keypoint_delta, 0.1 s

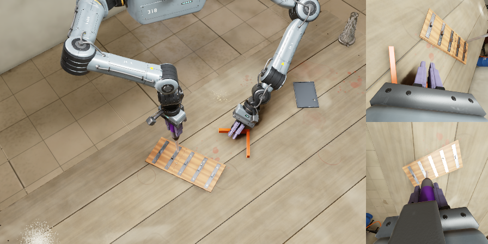R -124 1336 917, 1 100 0, 73 0 -68, 34. L 103 1490 986, -54 74 -40, -84 -43 34, 10. Base. Camera 1563, -6 81 58, 100 7 0

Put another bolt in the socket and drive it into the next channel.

R498506522531500483470500520 L539496523512512505514514515 B500500500
